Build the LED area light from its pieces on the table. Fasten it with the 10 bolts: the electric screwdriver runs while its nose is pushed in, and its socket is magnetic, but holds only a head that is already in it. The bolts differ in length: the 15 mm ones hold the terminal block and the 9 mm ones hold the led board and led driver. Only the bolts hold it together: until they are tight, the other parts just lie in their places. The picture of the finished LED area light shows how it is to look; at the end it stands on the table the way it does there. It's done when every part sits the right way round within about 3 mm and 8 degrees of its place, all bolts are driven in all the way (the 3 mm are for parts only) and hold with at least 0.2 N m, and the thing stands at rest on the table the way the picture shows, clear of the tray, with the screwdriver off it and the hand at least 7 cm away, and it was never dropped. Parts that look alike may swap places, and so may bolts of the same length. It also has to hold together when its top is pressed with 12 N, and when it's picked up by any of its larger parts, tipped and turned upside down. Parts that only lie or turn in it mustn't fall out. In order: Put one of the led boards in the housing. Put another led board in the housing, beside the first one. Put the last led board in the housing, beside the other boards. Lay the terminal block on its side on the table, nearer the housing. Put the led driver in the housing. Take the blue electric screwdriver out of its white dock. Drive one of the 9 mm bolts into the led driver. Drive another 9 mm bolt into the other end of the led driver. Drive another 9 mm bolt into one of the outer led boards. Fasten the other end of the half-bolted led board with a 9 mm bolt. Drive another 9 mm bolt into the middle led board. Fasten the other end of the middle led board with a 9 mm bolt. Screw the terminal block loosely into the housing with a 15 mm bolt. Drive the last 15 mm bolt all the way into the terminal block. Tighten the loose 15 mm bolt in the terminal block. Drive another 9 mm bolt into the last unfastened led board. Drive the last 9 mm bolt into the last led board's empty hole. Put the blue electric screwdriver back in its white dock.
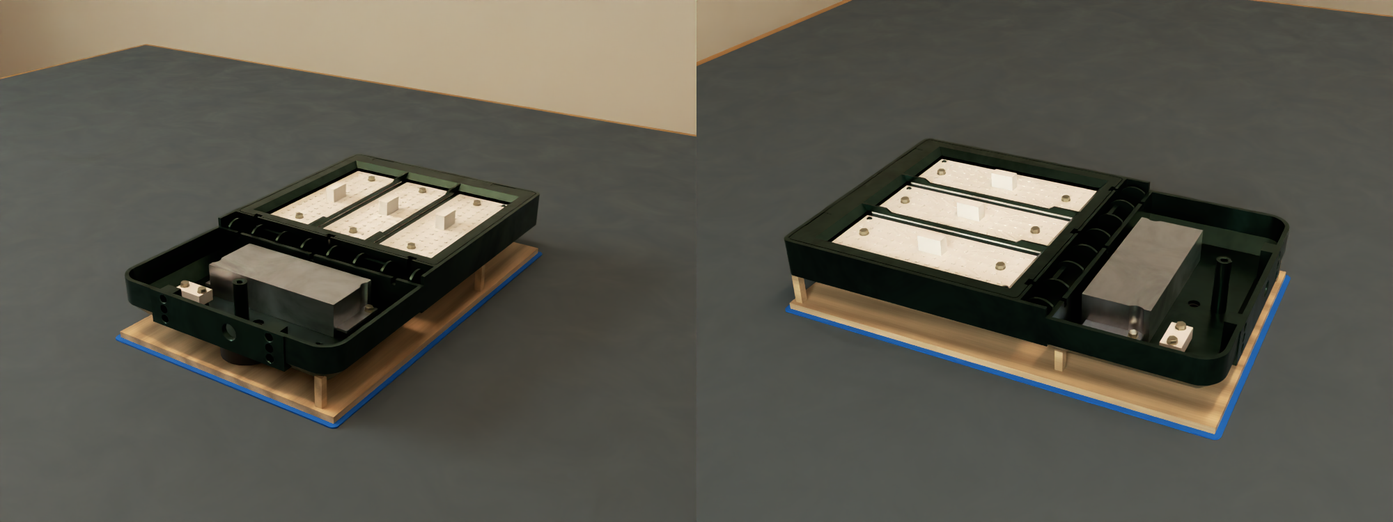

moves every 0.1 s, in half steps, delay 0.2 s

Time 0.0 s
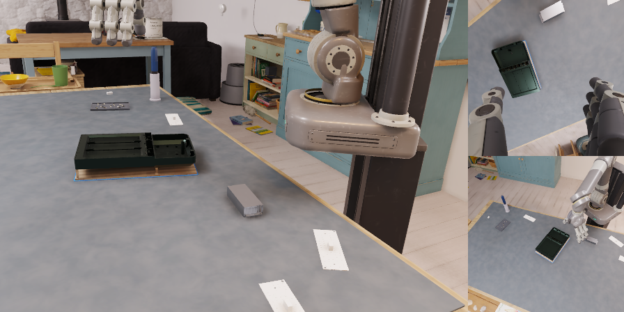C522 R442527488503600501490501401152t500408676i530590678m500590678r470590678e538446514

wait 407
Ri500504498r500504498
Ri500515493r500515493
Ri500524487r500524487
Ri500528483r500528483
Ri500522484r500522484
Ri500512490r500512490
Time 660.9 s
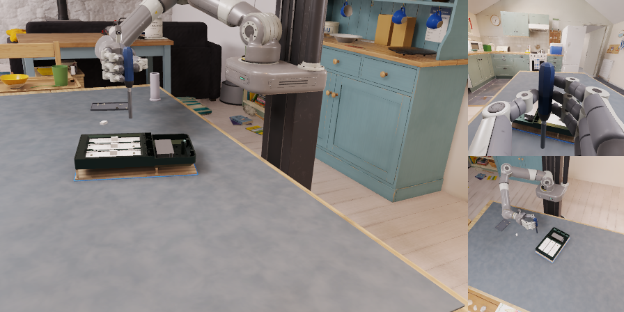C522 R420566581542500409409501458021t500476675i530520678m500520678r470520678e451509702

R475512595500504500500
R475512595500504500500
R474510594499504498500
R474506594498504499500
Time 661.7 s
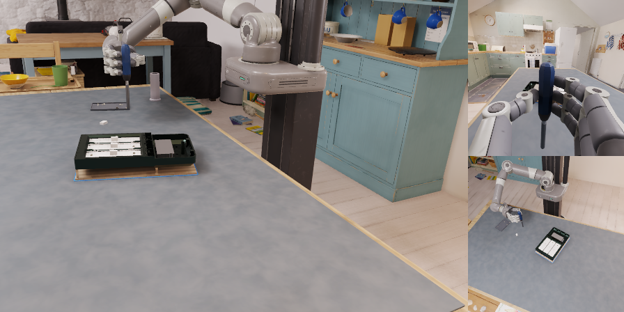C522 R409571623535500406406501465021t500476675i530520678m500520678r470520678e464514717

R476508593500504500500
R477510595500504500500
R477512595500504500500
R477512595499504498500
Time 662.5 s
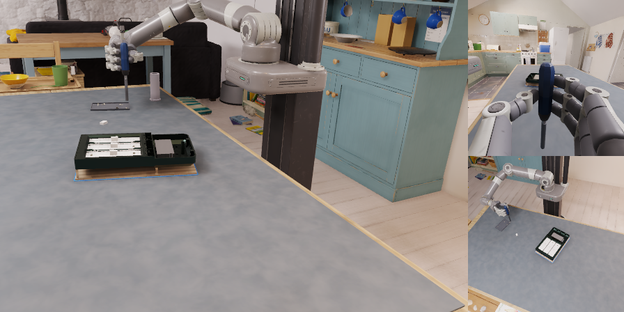C522 R398575663528500404404501472021t500476675i530520678m500520678r470520678e468526724

R495520504
R496518499
R498510501
hold
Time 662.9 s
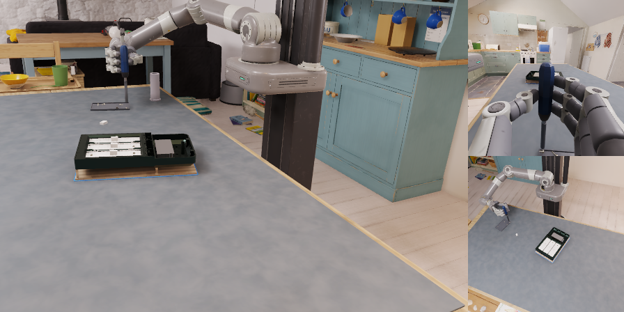C522 R397579666528500404404501472021t500476675i530520678m500520678r470520678e466530724

R502500499
hold
hold
Rr500490497
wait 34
R499502498
R499508498498500501500
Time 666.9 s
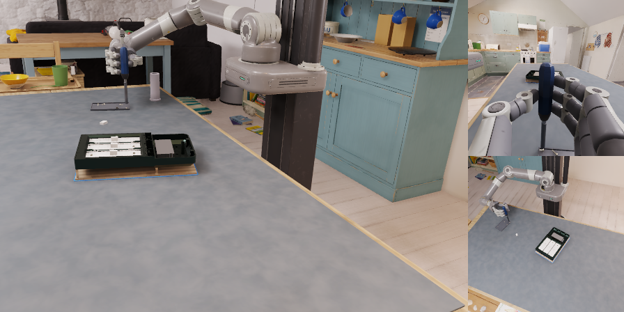C522 R397580666528500404404501472021t500476675i530520678m500520678r470521678e466530724

R500514500
R500516500
R500512500
hold
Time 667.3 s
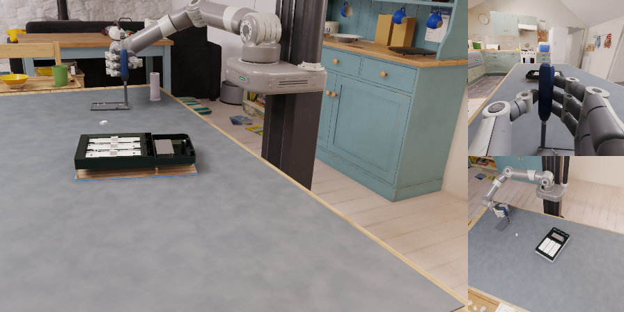C522 R397583666528500404404501472021t500476675i530520678m500520678r470521678e466532723

hold
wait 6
R502500499
R502502499498502501500
R499502502
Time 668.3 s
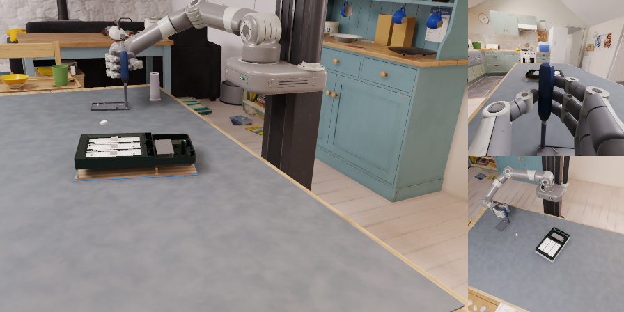C522 R397583666528500404404501472021t500476675i530520678m500520678r470521678e466533723

R494502506
R490500509
R491498511
R493498511
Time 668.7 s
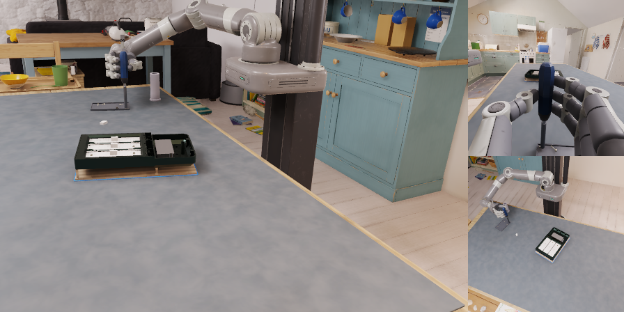C522 R396584667527499404404500473021t500476675i530520678m500520678r470520678e465534723

R494498508
R495498506
hold
hold
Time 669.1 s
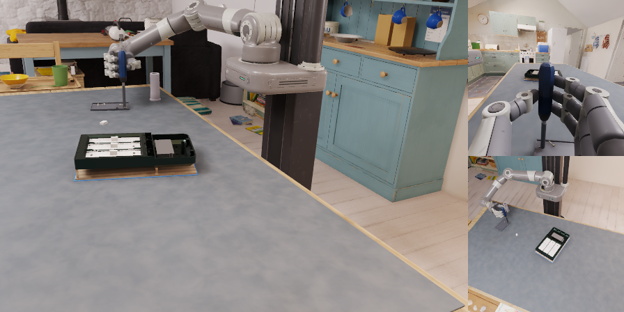C522 R395584669527499404404500473021t500476675i530520678m500520678r470520678e464536722

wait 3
R500496500
R500490500
R500484500
R499480498
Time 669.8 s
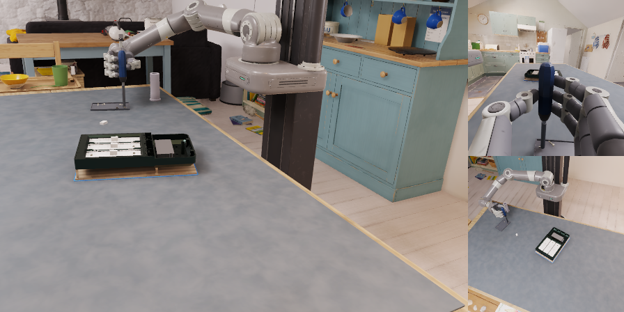C522 R394583669527499404404500472021t500476675i530520678m500520678r470520678e464535722

R499480498
hold
R500496500
hold
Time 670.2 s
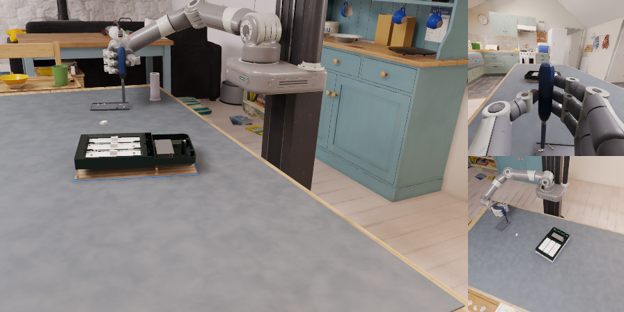C522 R394580669527499404404500473021t500476675i530520678m500520678r470520678e465533723

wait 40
R497498497
R485498492
R477498486501498502500
R479498487
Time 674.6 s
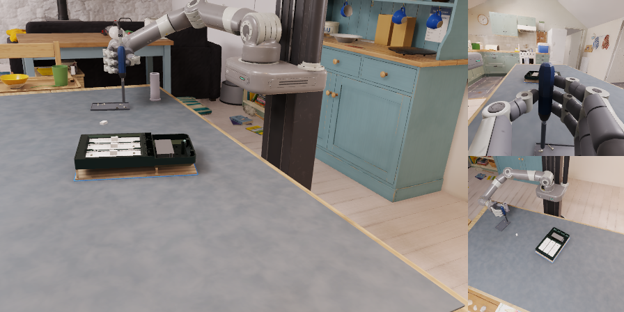C522 R394579668527499404404500473021t500476675i530520678m500520678r470520678e463534722

R484498490
R488500493
R490500495
hold
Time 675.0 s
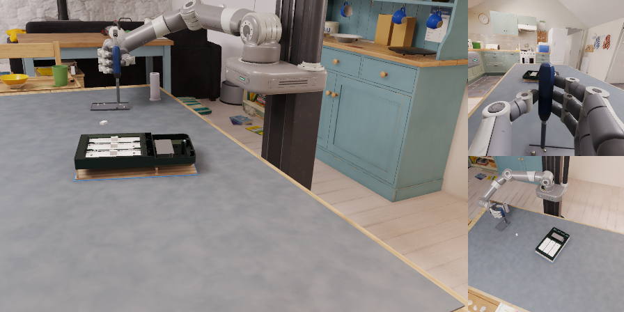C522 R389579666528499404404499472021t500476675i530520678m500520678r470520678e460535719

hold
R500498500
hold
hold
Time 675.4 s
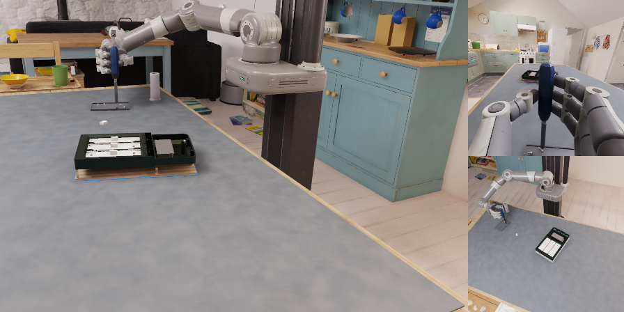C522 R388579666528499404404499472021t500476675i530520678m500520678r470520678e459536718

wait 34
R502502499
R502510499502500499500
R502516499
R499516498
R499512498499500498500
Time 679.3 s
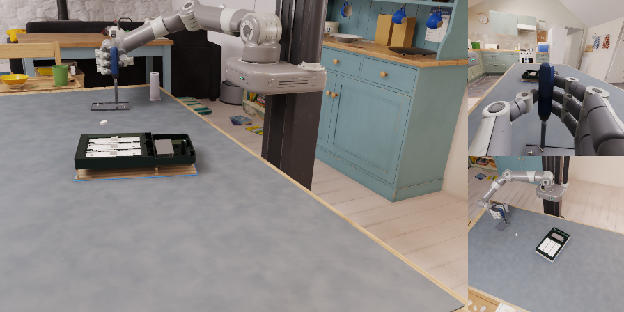C522 R388581665528500404404500472021t500476675i530520678m500520678r470520678e459536718

R500506500
hold
hold
Ri500489496
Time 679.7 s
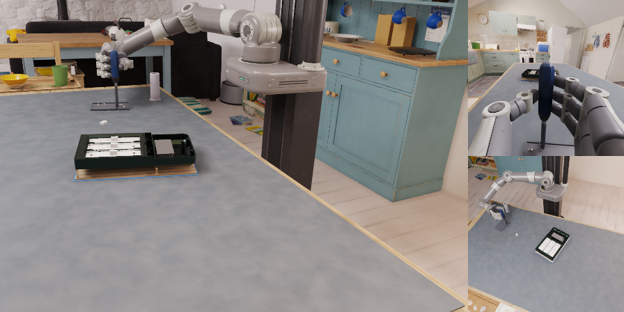C522 R388583665528500404404501472021t500476675i530520678m500520678r470520678e459538718

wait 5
R500502500
R499504502
R500502506501502502500
R499500511
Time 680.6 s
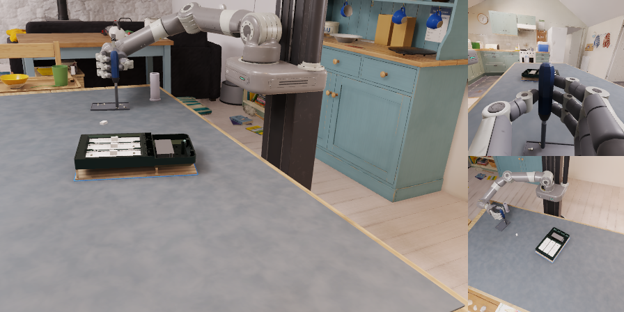C522 R388584666528500404404501472021t500476675i530520678m500520678r470520678e458538718

R500500513500500500500
R498500513
R498500515
R499500517i500490497
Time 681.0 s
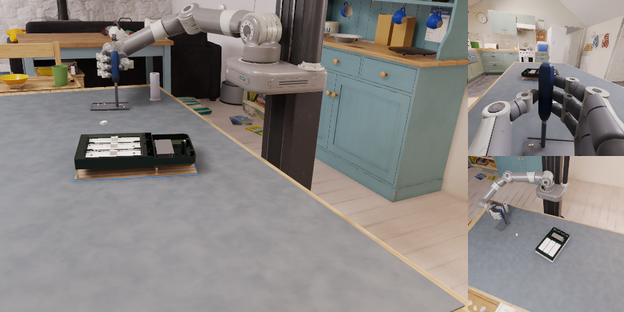C522 R388584668528500404404500472021t500476675i530520678m500520678r470521678e459539718

R498500515
R498500513
R499500511
R500500506
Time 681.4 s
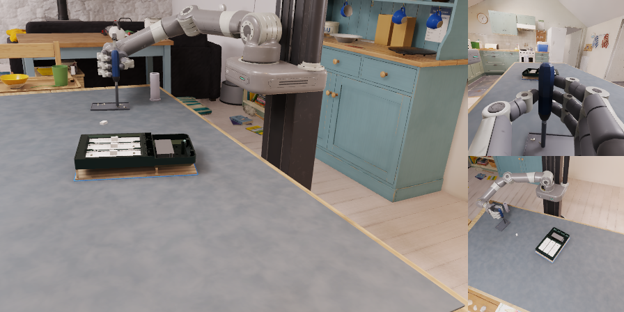C522 R387584672528500404404500472021t500476675i530520678m500520678r470521678e458541717

hold
R500500500
hold
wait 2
R500498500
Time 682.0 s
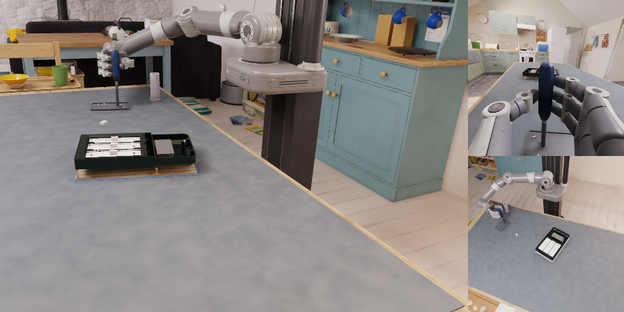C522 R387584673528500404404500472021t500476675i530520678m500520678r470521678e458542717

R500492500
R500484500
R500480500
R500480500
hold
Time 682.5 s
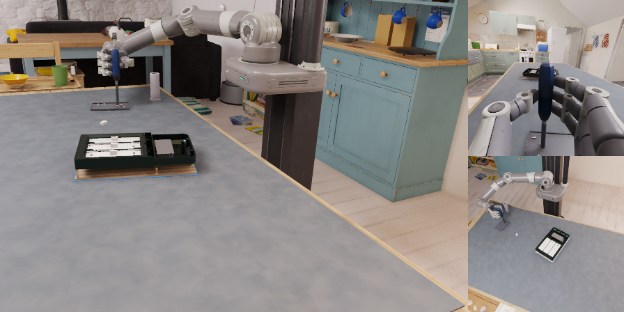C522 R387582673528500404404500472021t500476675i530520678m500520678r470521678e458540717

hold
Rt500518493
hold
R501498498
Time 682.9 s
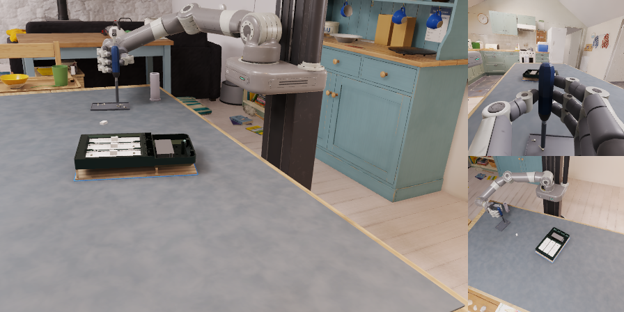C522 R387580673528500404404500472021t500476675i530520678m500520678r470521678e458539718

hold
R500498500
hold
hold
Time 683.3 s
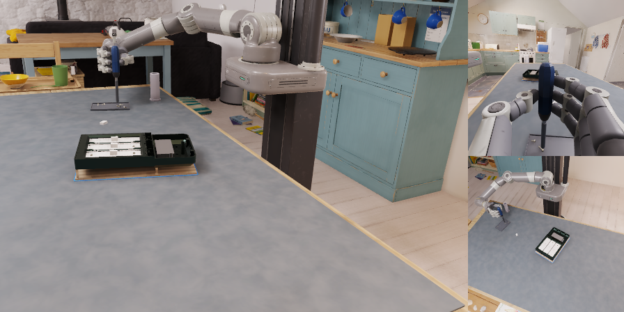C522 R387580673528500404404500472021t500476675i530520678m500520678r470521678e459539718

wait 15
Rr500489496
hold
hold
Rt500519493
hold
hold
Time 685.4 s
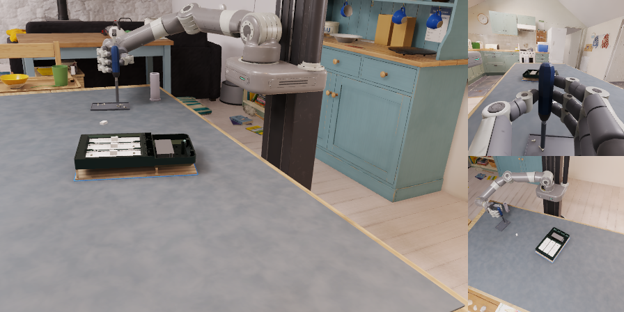C522 R387580673528500404404500472021t500476675i530520678m500520678r470520678e458539718

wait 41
R500494500
R500484500
R503476497502504501500
R507480488509512501500
R509488481515520502500
R507494475519526501500e547398517
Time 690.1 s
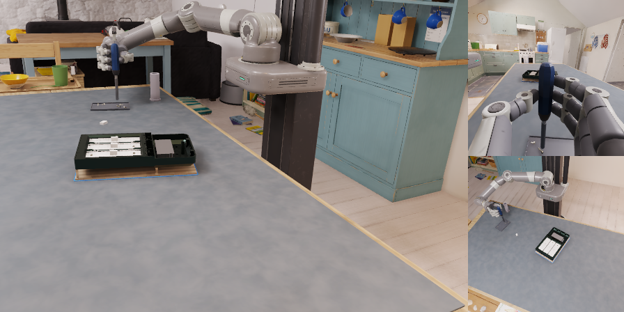C522 R387577672525502403403500474021t500476675i530520678m500520678r470520678e462532720

R503498470523532501500
R500500465527536500500
R497502461529540498500
R490504461530542495500
